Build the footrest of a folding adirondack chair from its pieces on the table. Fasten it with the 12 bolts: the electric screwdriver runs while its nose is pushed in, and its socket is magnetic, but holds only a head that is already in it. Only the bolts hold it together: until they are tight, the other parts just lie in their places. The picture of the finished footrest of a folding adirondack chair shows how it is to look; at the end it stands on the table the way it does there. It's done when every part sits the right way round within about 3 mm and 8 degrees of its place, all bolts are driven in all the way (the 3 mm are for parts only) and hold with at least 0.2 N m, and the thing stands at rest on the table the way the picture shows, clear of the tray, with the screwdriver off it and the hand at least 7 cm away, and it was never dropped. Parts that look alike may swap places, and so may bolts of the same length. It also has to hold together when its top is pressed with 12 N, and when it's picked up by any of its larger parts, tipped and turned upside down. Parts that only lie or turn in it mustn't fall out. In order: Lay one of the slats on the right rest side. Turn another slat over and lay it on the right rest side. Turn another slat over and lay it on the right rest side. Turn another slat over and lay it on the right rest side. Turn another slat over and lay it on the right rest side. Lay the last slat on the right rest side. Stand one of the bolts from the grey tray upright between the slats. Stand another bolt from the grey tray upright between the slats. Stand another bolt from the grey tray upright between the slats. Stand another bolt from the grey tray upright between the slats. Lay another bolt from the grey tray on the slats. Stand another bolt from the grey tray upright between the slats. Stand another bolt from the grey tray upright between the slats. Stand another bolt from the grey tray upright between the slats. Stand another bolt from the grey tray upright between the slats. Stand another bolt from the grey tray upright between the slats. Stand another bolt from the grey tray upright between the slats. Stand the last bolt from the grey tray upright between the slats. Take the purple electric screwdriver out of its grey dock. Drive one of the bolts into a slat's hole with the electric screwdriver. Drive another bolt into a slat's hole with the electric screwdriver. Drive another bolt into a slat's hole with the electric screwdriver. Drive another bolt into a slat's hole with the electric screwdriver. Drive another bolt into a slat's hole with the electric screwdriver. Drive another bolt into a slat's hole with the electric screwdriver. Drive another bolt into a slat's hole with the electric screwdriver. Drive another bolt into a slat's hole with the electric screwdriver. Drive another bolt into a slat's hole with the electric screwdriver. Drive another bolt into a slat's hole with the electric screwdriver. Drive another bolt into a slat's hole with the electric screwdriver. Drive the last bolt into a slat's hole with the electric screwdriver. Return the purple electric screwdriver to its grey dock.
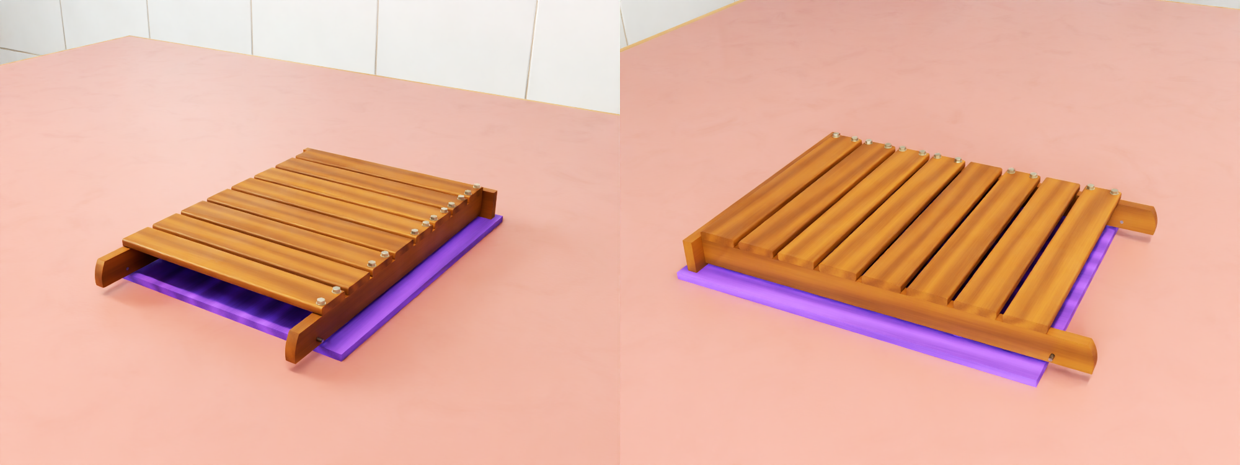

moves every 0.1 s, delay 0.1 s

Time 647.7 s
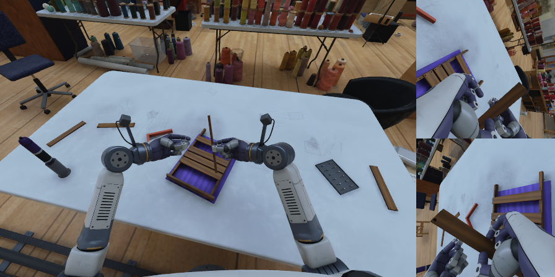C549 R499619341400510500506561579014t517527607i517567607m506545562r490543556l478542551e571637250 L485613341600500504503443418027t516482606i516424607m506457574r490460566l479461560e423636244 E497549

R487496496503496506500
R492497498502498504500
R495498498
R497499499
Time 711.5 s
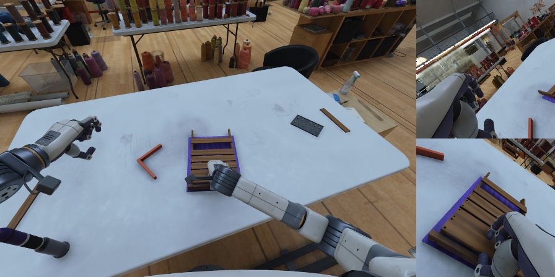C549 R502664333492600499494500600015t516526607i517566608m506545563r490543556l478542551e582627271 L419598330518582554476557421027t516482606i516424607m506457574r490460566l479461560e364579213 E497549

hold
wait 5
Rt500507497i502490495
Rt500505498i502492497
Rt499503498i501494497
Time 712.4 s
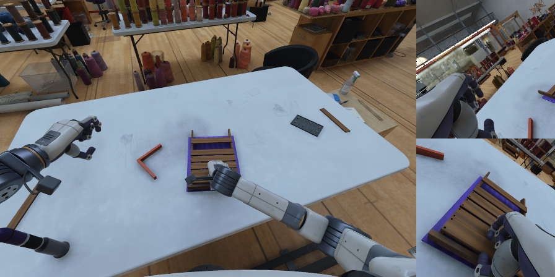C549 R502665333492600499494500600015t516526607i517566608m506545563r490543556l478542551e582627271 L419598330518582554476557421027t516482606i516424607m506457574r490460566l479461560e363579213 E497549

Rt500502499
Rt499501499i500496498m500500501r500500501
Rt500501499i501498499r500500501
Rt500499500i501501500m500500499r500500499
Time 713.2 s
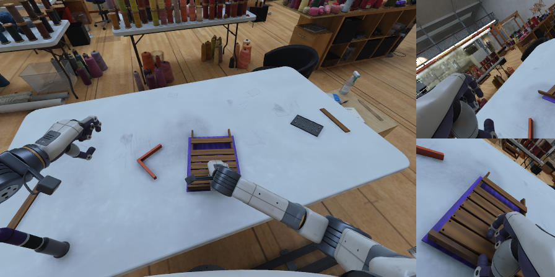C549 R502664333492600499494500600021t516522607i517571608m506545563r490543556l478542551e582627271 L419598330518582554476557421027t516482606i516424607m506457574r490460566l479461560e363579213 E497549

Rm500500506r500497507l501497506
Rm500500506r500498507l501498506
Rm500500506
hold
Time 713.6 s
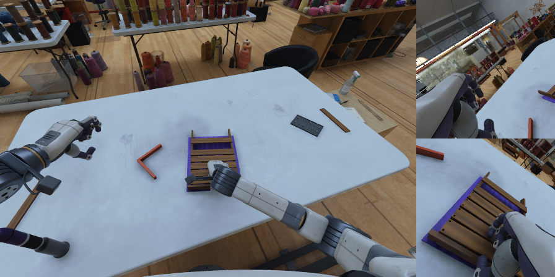C549 R502664333492600499494500600023t516521607i517573608m506544572r490540564l479539558e582627271 L419598330518582554476557421027t516482606i516424607m506457574r490460566l479461560e363579213 E497549

Rr500500501
Rt500501500r500500501
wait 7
R501498499499500499500t499493502i498507502
R505493495497500497500
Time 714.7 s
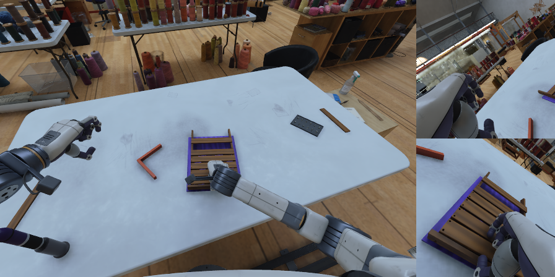C549 R502664332492600499494501600024t516520607i517574608m506544574r490540566l479539559e582627271 L419598330518582554476557421027t516482606i516424607m506457574r490460566l479461560e363579213 E497549

R508490493496500494500t499493503i499507504
R509490492495500494500t499493507i499506507
R507494494496500495500
R504500496
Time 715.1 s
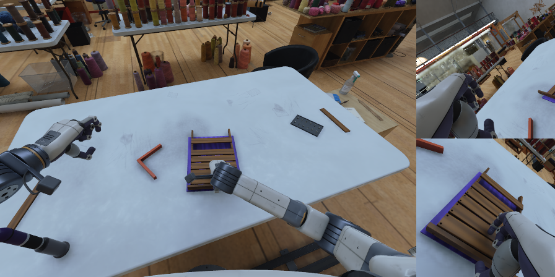C549 R506661330499600493494506600039t515510614i515584616m506544574r490540566l479539559e582626273 L419598330518582554476557421027t516482606i516424607m506457574r490460566l479461560e363579213 E497549

R501504498
R500505498
R500503497
R500502496
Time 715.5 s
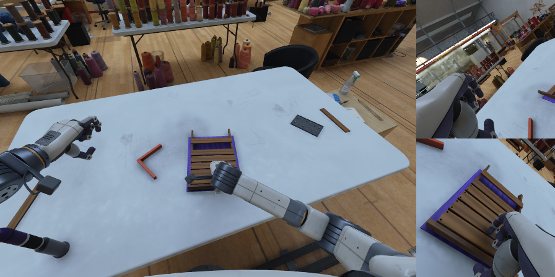C549 R506662329500600493494507600040t515510615i514584616m506544574r490540566l479539559e582626273 L419598330518582554476557421027t516482606i516424607m506457574r490460566l479461560e363579213 E497549

R500502495i501500500
R500502495
R500502496i501499500
R500502497
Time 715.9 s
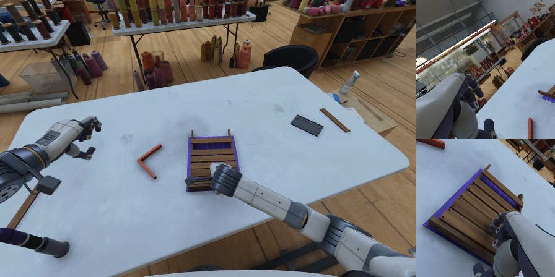C549 R506662327500600493494507600040t515510615i515585616m506544574r490540566l479539559e583626272 L419598330518582554476557421027t516482606i516424607m506457574r490460566l479461560e363579213 E497549

hold
R500500499
hold
R500500501
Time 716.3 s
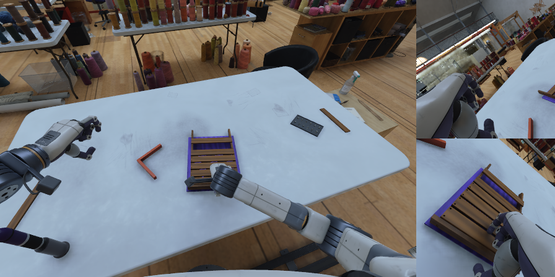C549 R506662327500600493494507600040t515510615i515585616m506544574r490540566l479539559e583627272 L419598330518582554476557421027t516482606i516424607m506457574r490460566l479461560e363579213 E497549

R500498502
R500494502i499499500
R503490504t501504494i500496494
R511487509501500500500t500503500i500497500e509493507
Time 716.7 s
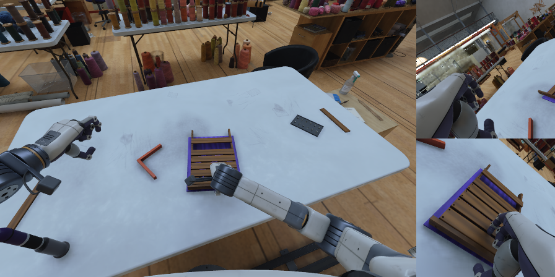C549 R506661327500600493494507600039t515510615i515584616m506544574r490540566l479539559e583626272 L419598330518582554476557421027t516482606i516424607m506457574r490460566l479461560e364579213 E497549

R521485516502500500500t501506499i501494499m500500498r500501498l500500498
R530483523503500500500t500509499i501491498m500500497r500500497
R533482525504500500500t500511496i501489495m500500497l500500497
R529485522t500508497i501493497m500500497r500500497
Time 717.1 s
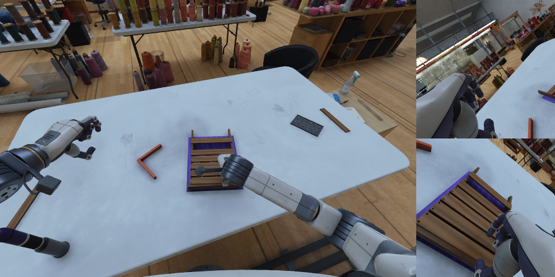C549 R517654336500600497494503600023t515520612i516572611m506544571r490540563l479539557e591621275 L419598330518582554476557421027t516482606i516424607m506457574r490460566l479461560e363579213 E497549

R521490517503500500500m500500497r500500497l501501498
R514494513t501495496i500506497m500500504r500500502l500500502
R509496508r500500502l500499503
R506498505
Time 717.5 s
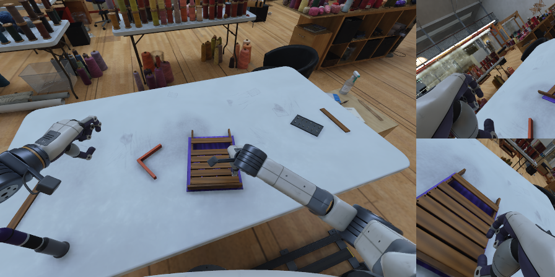C549 R523651341500600499494501600024t516520607i517574608m506544573r490540563l479539557e595618275 L419598330518582554476557421027t516482606i516424607m506457574r490460566l479461560e363579213 E497549

R503499502r500500502l500500502
R501500501
Rr500500502
hold
hold
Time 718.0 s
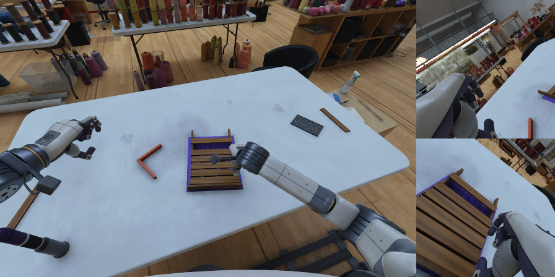C549 R524650342500600499494501600027t516518607i516576607m506544574r490540566l479539559e596618275 L419598330518582554476557421027t516482606i516424607m506457574r490460566l479461560e364579213 E497549

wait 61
L498501501
L494504502499499502500e500501501
L487510505497498505500e500503503
L480516507495497508500e501505505
L473521509493497510500e501506506
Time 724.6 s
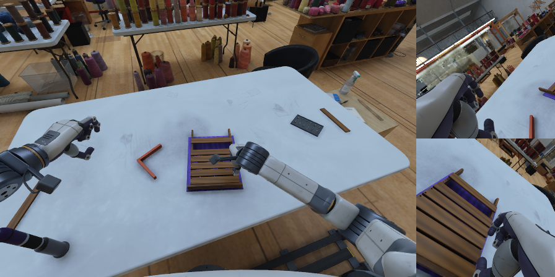C549 R524650342500600499494501600027t516518607i516576607m506544574r490540566l479539559e596618275 L416600331514584552475554420027t516482606i516424607m506457574r490460566l479461560e363580214 E497549

L467526509491497512500e501507508
L463531509488498514500e501509510
L460535507486500515500e501509512
L460537504484503515500e501509514
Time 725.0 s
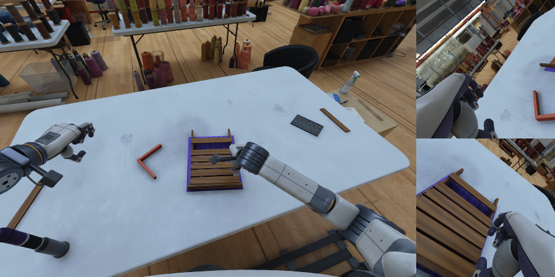C549 R524650342500600499494501600027t516518607i516576607m506544574r490540566l479539559e596618275 L404610334500590543471541414027t516482606i516424607m506457574r490460566l479461560e364582217 E497549

L460539500482506515500e501510516
L463538497480510514500e502510518
L467536494479513512500e502509520
L471533491479517510500e502507522
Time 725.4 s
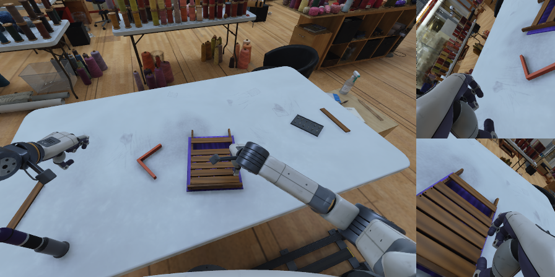C549 R524650342500600499494501600027t516518607i516576607m506544574r490540566l479539559e596618275 L388625333484596521459513410027t516482606i516424607m506457574r490460566l479461560e364586223 E497549

L476530490480521507500e501506522
L481524489482525504500e501504523
L486518489484527501500
L489512490487528497500
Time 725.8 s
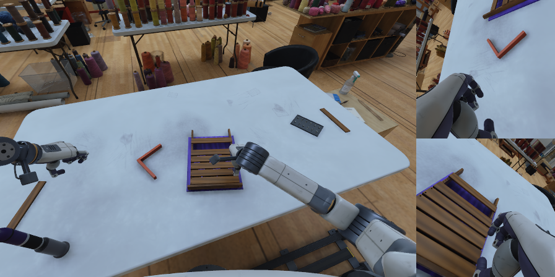C549 R524650342500600499494501600027t516518607i516576607m506544574r490540566l479539559e596618275 L377638328476597499432483429027t516482606i516424607m506457574r490460566l479461560e365589233 E497549

L492507492490528495500
L495503493492528492500e502500523
L497499495495527491500
L498496496498525490500e501496519
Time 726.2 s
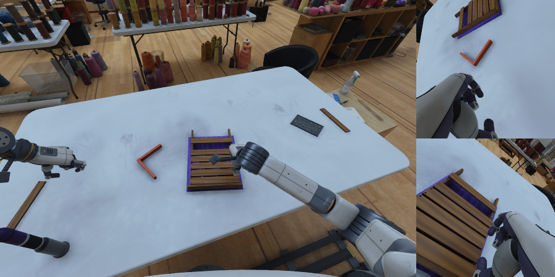C549 R524650342500600499494501600027t516518607i516576607m506544574r490540566l479539559e596618275 L375641325481598495412481457027t516482606i516424607m506457574r490460566l479461560e366589240 E497549

L499495498500522490500
L498493498501519491500e500495515
L500494499501516492500
L499494499501512494500e500495509
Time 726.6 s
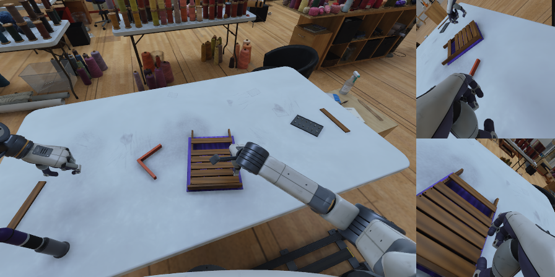C549 R524650342500600499494501600027t516518607i516576607m506544574r490540566l479539559e596618275 L375639324494600498401493487027t516482606i516424607m506457574r490460566l479461560e366588247 E497549

L500496500501508495500
L499497500
hold
L500500500500500500500
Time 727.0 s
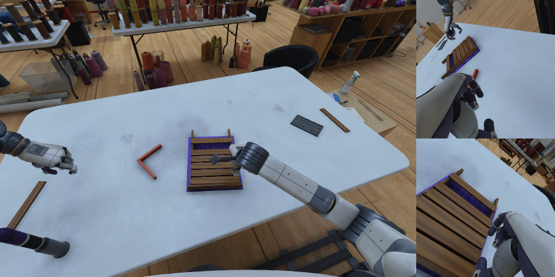C549 R524650342500600499494501600027t516518607i516576607m506544574r490540566l479539559e596618275 L375637324500600500400500499027t516482606i516424607m506457574r490460566l479461560e366587249 E497549

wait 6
B500502500
B498509500
L500500500 B494522500
B490537500
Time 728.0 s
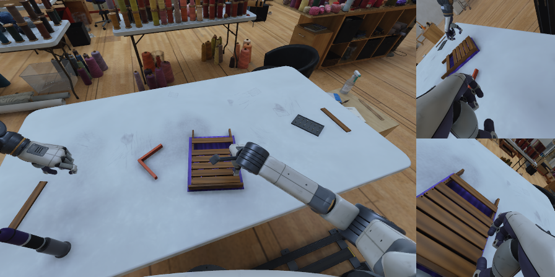C550 R523651342499600499494501600027t516518607i516576607m506544574r490540566l479539559e594618274 L374637324500600500400500499027t516482606i516424607m506457574r490460566l479461560e365587249 E497549

B486548500
B484556500
B484559501
B484559501
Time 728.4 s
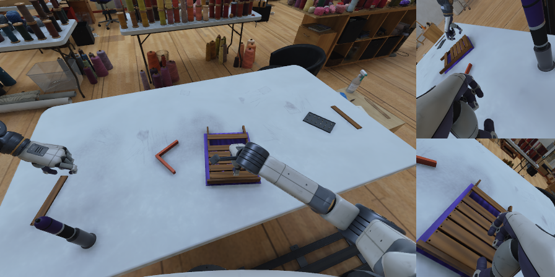C549 R524650342500600499494501600027t516518607i516576607m506544574r490540566l479539559e599618276 L375637324500600500400500499027t516482606i516424607m506457574r490460566l479461560e370587251 E497549

B485555500
B488546500
B491534500
B494520500
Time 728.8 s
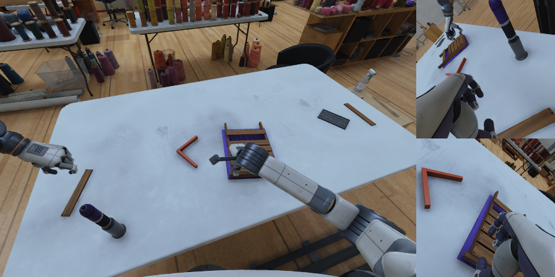C549 R524650342500600500494500600027t516518607i516576607m506544574r490540566l479539559e599618276 L375637324501600500400501499027t516482606i516424607m506457574r490460566l479461560e370587251 E497549

hold
hold
hold
hold
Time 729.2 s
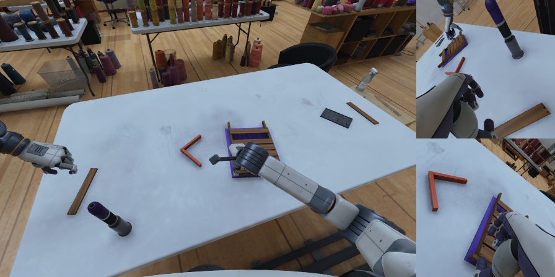C550 R524651342500600499494501600027t516518607i516576607m506544574r490540566l479539559e595618275 L375637324500600500400500499027t516482606i516424607m506457574r490460566l479461560e366587249 E497549

hold
hold
hold
hold
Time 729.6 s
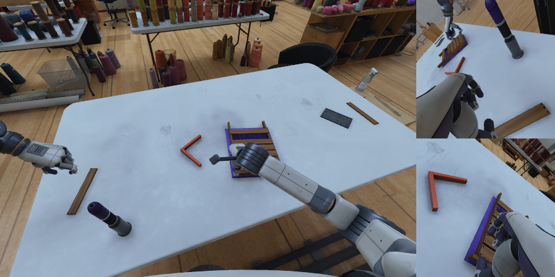C549 R524650342500600499494501600027t516518607i516576607m506544574r490540566l479539559e596618275 L375637324500600500400500499027t516482606i516424607m506457574r490460566l479461560e367587250 E497549

hold
hold
hold
hold
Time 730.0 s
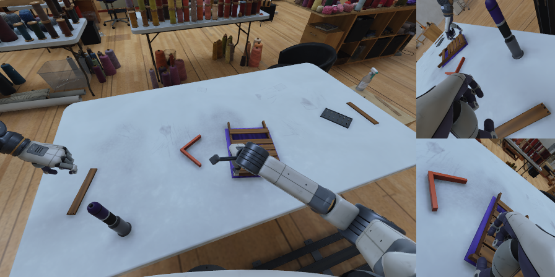C549 R524650342500600499494501600027t516518607i516576607m506544574r490540566l479539559e596618275 L375637324500600500400500499027t516482606i516424607m506457574r490460566l479461560e367587249 E497549

hold
hold
hold
L500505500
L500512500
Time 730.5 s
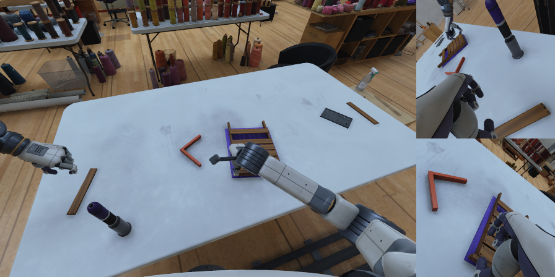C549 R524650342500600499494501600027t516518607i516576607m506544574r490540566l479539559e596618275 L375637324500600500400500499027t516482606i516424607m506457574r490460566l479461560e366587249 E497549

L500522501
L500530501
L499532501
L499528500
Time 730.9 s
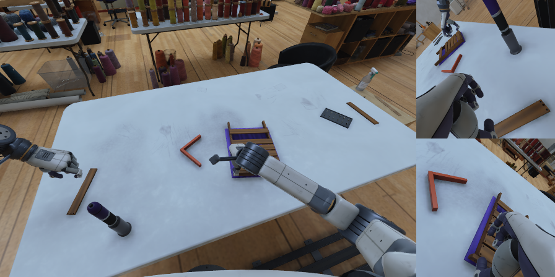C549 R524650342500600499494501600027t516518607i516576607m506544574r490540566l479539559e596618275 L375646324501600500400501499027t516482606i516424607m506457574r490460566l479461560e368590250 E497549

L499520500
L501514499
L500508500
L500504500
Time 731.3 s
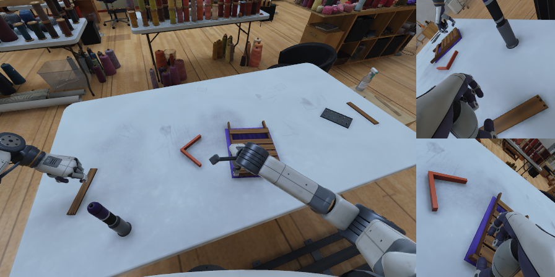C549 R524650342500600499494501600027t516518607i516576607m506544574r490540566l479539559e596618275 L375654324500600500400500499027t516482606i516424607m506457574r490460566l479461560e370594252 E497549

hold
L500501500
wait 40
L499499502500501500500
L497499504
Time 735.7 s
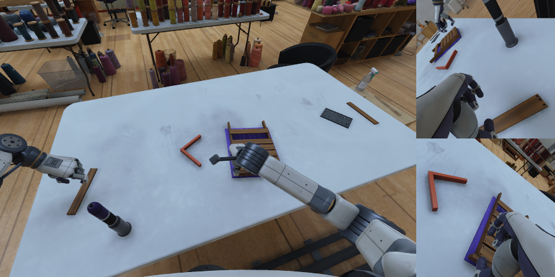C549 R524650342500600499494501600027t516518607i516576607m506544574r490540566l479539559e596618275 L375655324500600500400500499027t516482606i516424607m506457574r490460566l479461560e370594252 E497549

L497500504
L497500503
hold
hold
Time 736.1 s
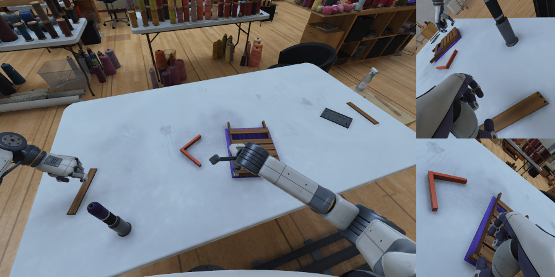C549 R524650342500600499494501600027t516518607i516576607m506544574r490540566l479539559e596618275 L374655325501600500400501500027t516482606i516424607m506457574r490460566l479461560e371594254 E497549

hold
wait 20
L500503500
L498511500
L496520500500501500500
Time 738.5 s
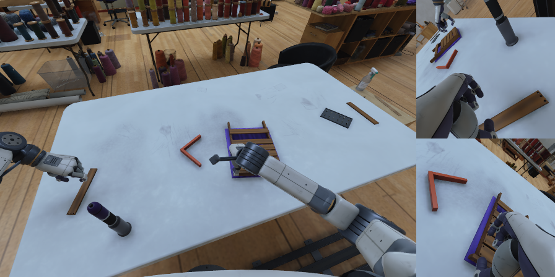C549 R524650342500600499494501600027t516518607i516576607m506544574r490540566l479539559e596618275 L373655326500600500400500500027t516482606i516424607m506457574r490460566l479461560e371595254 E497549

L493529500
L493532500
L495529500
L499522500
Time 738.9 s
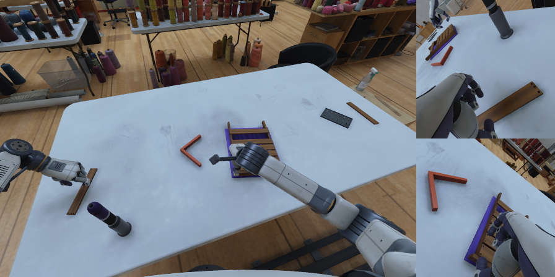C549 R524650342500600499494501600027t516518607i516576607m506544574r490540566l479539559e596618275 L371665326501600500400501501027t516482606i516424607m506457574r490460566l479461560e375598258 E497549

L501516500
L500510501
L500506501
L500503501
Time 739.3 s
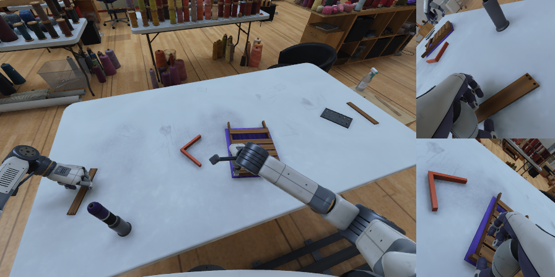C549 R524650342500600499494501600027t516518607i516576607m506544574r490540566l479539559e596618275 L371672326501600500400501501027t516482606i516424607m506457574r490460566l479461560e377600260 E497549

hold
hold
L500500500
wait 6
L500501500
hold
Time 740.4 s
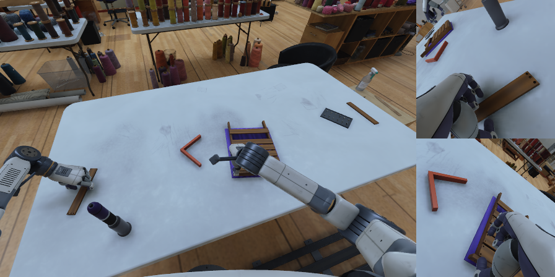C549 R524650342500600499494501600027t516518607i516576607m506544574r490540566l479539559e596618275 L371673326500600500400500501027t516482606i516424607m506457574r490460566l479461560e378600261 E497549

L500501500
hold
L500501500
Lt501496500i501505500
hold
Lt501496500
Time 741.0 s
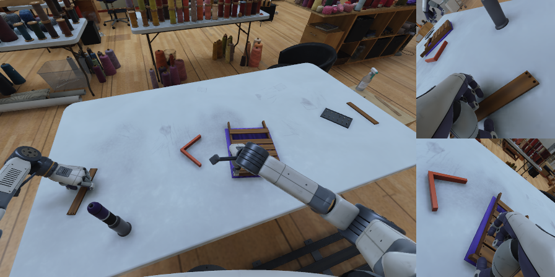C549 R524650342500600499494501600027t516518607i516576607m506544574r490540566l479539559e596618275 L371673326500600500400500501024t516480606i517427607m506457574r490460566l479461560e378601261 E497549

hold
Lt500501500i500501500
Lt500498499i500504499m500500498r500500498l500499498
L500501500t500494499i501508498m500500497r500500497l501500497
Lt500492498i501508497m500500497l501500497
